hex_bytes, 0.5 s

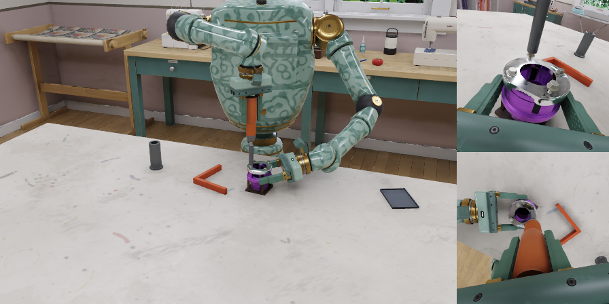R 59 461 1308, 1 100 0, -92 1 -38, 34. L 90 655 1323, -97 21 -9, -9 0 100, 80. Base. Camera 705, -1 40 92, 100 1 0

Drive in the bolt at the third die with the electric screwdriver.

7FB80683F800800800FD6800800800800800800622800800800
